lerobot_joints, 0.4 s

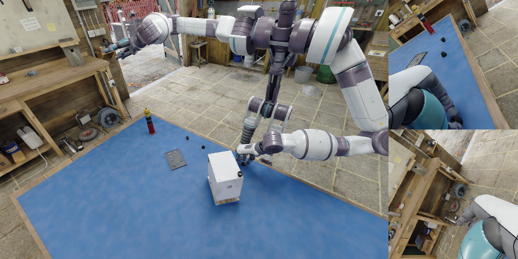R joints 132 88 -117 122 -143 110 23, 528 -682 570, 75 -61 -27, -65 -57 -50, 85, tips 21 -13 152, 22 130 153, 8 54 93. L joints 22 44 -55 122 49 -57 -24, 350 30 23, 0 0 -100, -17 99 0, 4, tips 22 -41 153, 24 -74 154, 9 -56 78. Torso joints 563. Base. Camera 1039 244 843, -60 -49 -64, -60 80 -5
{"right_j1.pos": 132.5, "right_j2.pos": 87.8, "right_j3.pos": -117.5, "right_j4.pos": 122.4, "right_j5.pos": -143.4, "right_j6.pos": 109.9, "right_j7.pos": 22.6, "right_grip.pos": 71, "right_thumb_x.pos": 21.4, "right_thumb_y.pos": -13.5, "right_thumb_z.pos": 151.5, "right_index_x.pos": 21.7, "right_index_y.pos": 129.6, "right_index_z.pos": 152.8, "right_middle_x.pos": 8.0, "right_middle_y.pos": 54.4, "right_middle_z.pos": 93.2, "left_j1.pos": 21.9, "left_j2.pos": 43.9, "left_j3.pos": -55.2, "left_j4.pos": 122.2, "left_j5.pos": 49.4, "left_j6.pos": -56.7, "left_j7.pos": -23.6, "left_grip.pos": 3, "left_thumb_x.pos": 22.0, "left_thumb_y.pos": -40.8, "left_thumb_z.pos": 152.8, "left_index_x.pos": 23.9, "left_index_y.pos": -73.5, "left_index_z.pos": 154.5, "left_middle_x.pos": 8.8, "left_middle_y.pos": -56.0, "left_middle_z.pos": 78.3, "t1.pos": 563.0, "forward.pos": 0.0, "left.pos": 0.0, "turn_left.pos": 0.0}

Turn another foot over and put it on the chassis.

{"right_j1.pos": 131.8, "right_j2.pos": 87.9, "right_j3.pos": -117.0, "right_j4.pos": 124.6, "right_j5.pos": -142.6, "right_j6.pos": 108.9, "right_j7.pos": 22.2, "right_grip.pos": 59, "right_thumb_x.pos": 21.4, "right_thumb_y.pos": 0.1, "right_thumb_z.pos": 153.7, "right_index_x.pos": 21.7, "right_index_y.pos": 123.0, "right_index_z.pos": 154.8, "right_middle_x.pos": 8.2, "right_middle_y.pos": 54.4, "right_middle_z.pos": 93.8, "left_j1.pos": 22.5, "left_j2.pos": 44.6, "left_j3.pos": -54.4, "left_j4.pos": 124.1, "left_j5.pos": 51.0, "left_j6.pos": -57.6, "left_j7.pos": -22.5, "left_grip.pos": 0, "left_thumb_x.pos": 23.3, "left_thumb_y.pos": -51.8, "left_thumb_z.pos": 149.8, "left_index_x.pos": 25.8, "left_index_y.pos": -63.7, "left_index_z.pos": 151.3, "left_middle_x.pos": 8.8, "left_middle_y.pos": -56.0, "left_middle_z.pos": 78.2, "t1.pos": 563.1, "forward.pos": -0.1, "left.pos": 0.0, "turn_left.pos": 0.0}
